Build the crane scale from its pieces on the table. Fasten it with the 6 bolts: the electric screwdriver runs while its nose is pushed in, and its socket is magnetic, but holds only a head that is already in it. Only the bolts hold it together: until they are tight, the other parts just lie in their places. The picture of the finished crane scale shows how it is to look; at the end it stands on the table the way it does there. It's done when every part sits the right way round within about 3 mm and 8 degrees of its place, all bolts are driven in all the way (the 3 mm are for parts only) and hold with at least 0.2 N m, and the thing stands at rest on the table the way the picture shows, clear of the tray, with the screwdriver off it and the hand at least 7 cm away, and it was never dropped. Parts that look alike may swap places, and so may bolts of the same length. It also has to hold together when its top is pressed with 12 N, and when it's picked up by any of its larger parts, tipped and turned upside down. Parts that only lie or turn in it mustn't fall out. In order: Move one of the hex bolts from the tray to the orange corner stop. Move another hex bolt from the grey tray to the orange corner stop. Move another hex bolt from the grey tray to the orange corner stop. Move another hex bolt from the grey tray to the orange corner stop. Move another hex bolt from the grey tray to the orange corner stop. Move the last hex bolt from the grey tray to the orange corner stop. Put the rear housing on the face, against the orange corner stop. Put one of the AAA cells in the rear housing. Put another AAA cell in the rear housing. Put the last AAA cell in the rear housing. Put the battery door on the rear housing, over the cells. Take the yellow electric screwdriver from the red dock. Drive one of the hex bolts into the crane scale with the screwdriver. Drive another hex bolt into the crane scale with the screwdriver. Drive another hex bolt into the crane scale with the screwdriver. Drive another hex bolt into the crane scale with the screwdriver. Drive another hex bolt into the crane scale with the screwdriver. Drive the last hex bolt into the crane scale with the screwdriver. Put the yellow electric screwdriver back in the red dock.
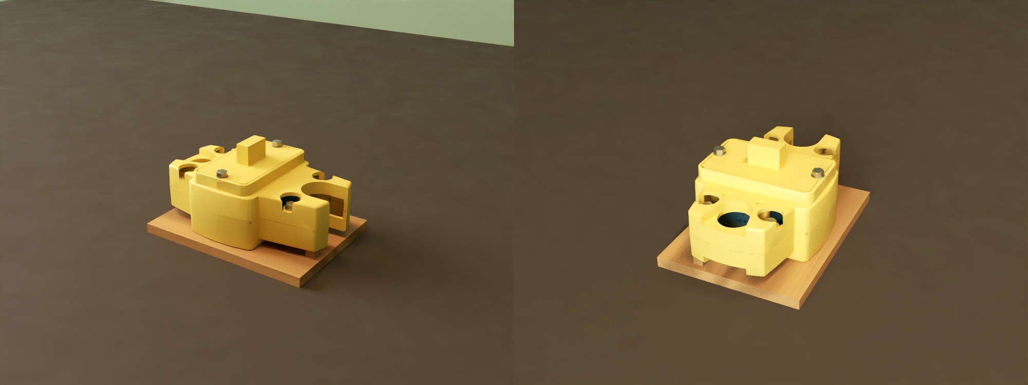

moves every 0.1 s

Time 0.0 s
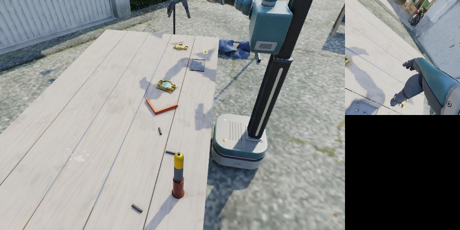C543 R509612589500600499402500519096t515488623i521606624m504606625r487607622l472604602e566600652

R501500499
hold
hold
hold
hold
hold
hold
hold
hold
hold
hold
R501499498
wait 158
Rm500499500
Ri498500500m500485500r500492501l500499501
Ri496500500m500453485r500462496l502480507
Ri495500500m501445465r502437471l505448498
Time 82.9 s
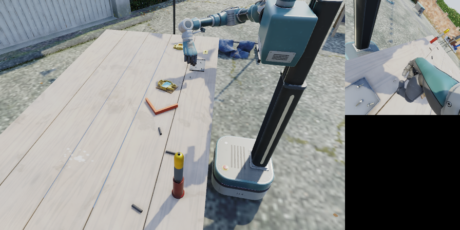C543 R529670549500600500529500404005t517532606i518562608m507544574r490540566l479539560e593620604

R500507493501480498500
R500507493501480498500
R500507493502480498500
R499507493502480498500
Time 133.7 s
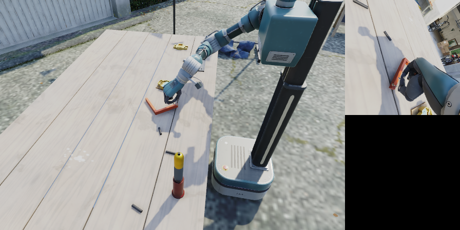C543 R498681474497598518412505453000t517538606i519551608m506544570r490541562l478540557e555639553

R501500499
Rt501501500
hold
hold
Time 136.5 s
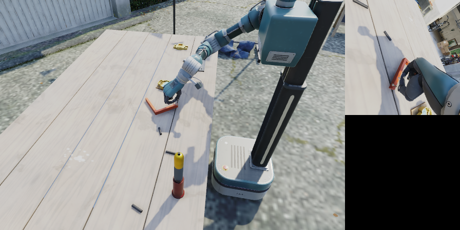C543 R498681474497598519412506453000t518538606i519551608m506544570r490541562l478540557e555639552

R501503500
R501505499
R501506499
R500505499
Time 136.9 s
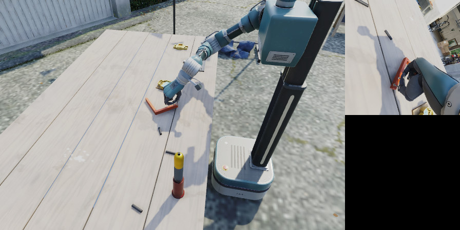C543 R499683474497598519412506453000t518538606i519551608m506544570r490541562l478540557e556640552

R500505500
R501506499
R501506499
R501506499
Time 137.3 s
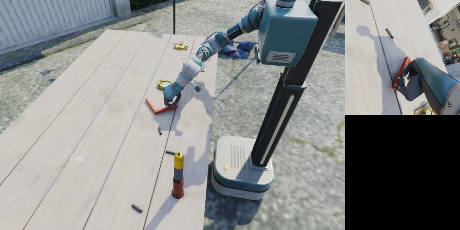C543 R498685474496598519412506453000t518538606i519551608m506544570r490541562l478540557e556641552

R501506500
R501506500e500499502
R501500499
hold
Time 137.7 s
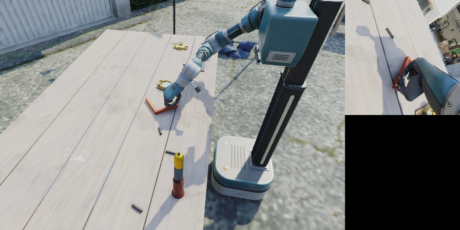C543 R498686474496598518412506453000t517538606i519551608m506544570r490541562l478540557e556640552

hold
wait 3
R501500500
hold
hold
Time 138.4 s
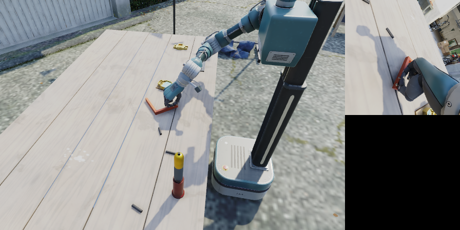C543 R499686474496598519412506453000t517538606i519551608m506544570r490541562l478540557e556640552

R500500500
R500500501
R499500503
R499500503
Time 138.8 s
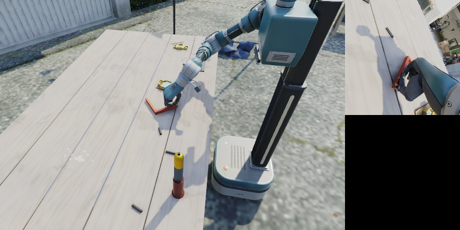C543 R498686474497598519412506453000t518538606i519551608m506544570r490541562l478540557e556640553

R499500502
hold
hold
hold
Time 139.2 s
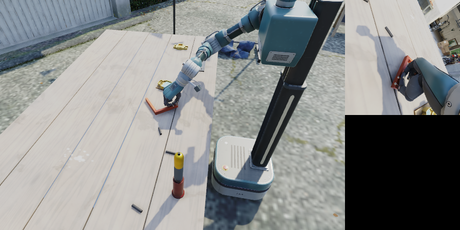C543 R498686475497598519412506453000t518538606i519551608m506544570r490541562l478540557e556640553

Re512516493
Rt500501500i500499500
Rt501500500i500499500
Rt500499500i500501500
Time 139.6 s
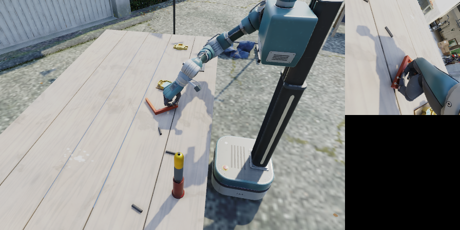C543 R498686475497598519412506453000t518538606i519551608m506544570r490541562l478540557e559644551

Rt500498500i500502500
Rt500497500i500503500
Rt500497500i499504501
Rt500499500i499504501
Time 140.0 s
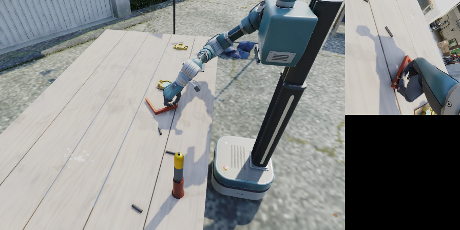C543 R498686475497598519412506453000t518535606i519554608m506544570r490541562l478540557e559644551

Rt500501500
hold
Ri500502501
hold
hold
hold
hold
hold
Ri499501501
hold
hold
Ri499501500
hold
hold
hold
hold
Ri499501501
hold
hold
hold
Ri499500501
hold
hold
R501501499500500500500
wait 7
Ri500501500
hold
hold
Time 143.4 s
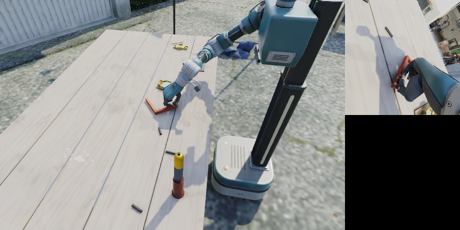C543 R498686475496598518412505453000t518536606i519555608m506544570r490541562l478540557e559644551

hold
hold
Ri499500500
hold
hold
hold
hold
hold
hold
Ri500500501
hold
Ri499500501
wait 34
Ri500499500
hold
hold
hold
hold
hold
Ri499500500
hold
R500500500
R500497500i499501500
R501493500
R503488502500498500500i500502500m500500501r500500501
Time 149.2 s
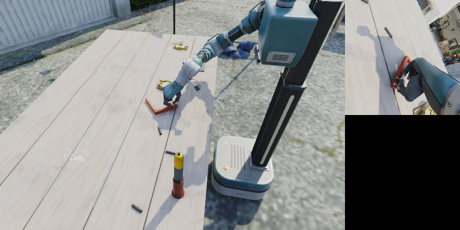C543 R498684475497598518412506453000t518536606i519556608m506544570r490541562l478540557e559644552

R505486506499496500500t500498500i500504500m500500502r500500502l500500501
R507486515499491500500t499496500i499506500m500500502
R509488523498486499500m500500502r500500502l500500501
R511488530498482499500t500497500m500500502l500500501
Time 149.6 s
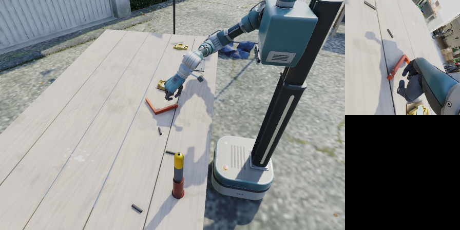C543 R501679482495599516420505441005t517533606i518561608m506544573r490541565l478540558e560642560

R512488533498481498500
R512489533498480498500r500499501
R512491532497479498500l501499501
R513493532497479498500
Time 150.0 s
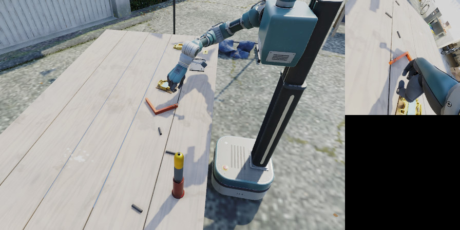C543 R506675495493599511440504420006t518532606i518562608m506544574r490540566l478539559e566635577

R513494533498480497500
R513496533498480497500
R513498532498480497500
R513498533499479497500
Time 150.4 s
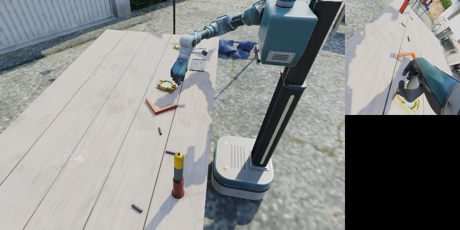C543 R511674509494600506464504407006t518532606i518562608m506544574r490540566l479539559e573628589

R513498534499479497500
R513499535499479497500
R513501535499480497500
R513500534499480497500
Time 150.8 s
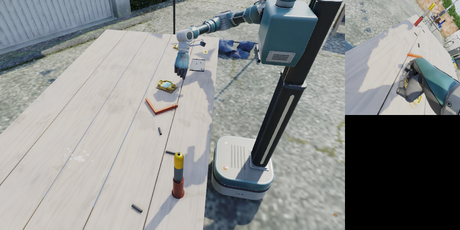C543 R516674523496600503492503400006t518532606i518562608m506544574r490540566l479539559e579623596

R513500534500479497500e507489510
R512500534500479496500
R511500534501479496500
R512500533501480497500
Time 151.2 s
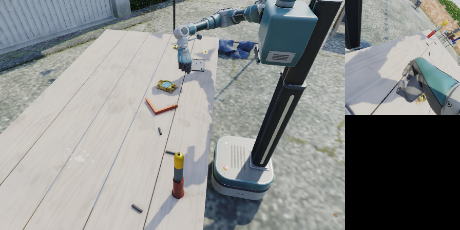C543 R521674537500600502521502402006t518532606i518562608m506544574r490540566l479539559e581620600

R514500532501480497500
R515500532501479497500
R514500532501479497500
R512500532502479497500
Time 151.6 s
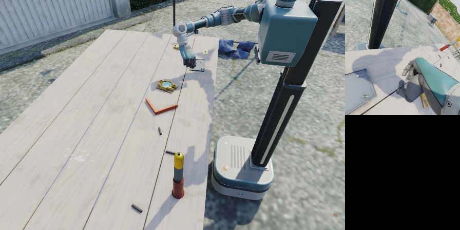C543 R526674550503600503548501412006t518532606i518562608m506544574r490540566l479539559e582618601

R512501530502480497500
R512502529502480497500
R513503529502480497500
R514506530503479497500e499494502
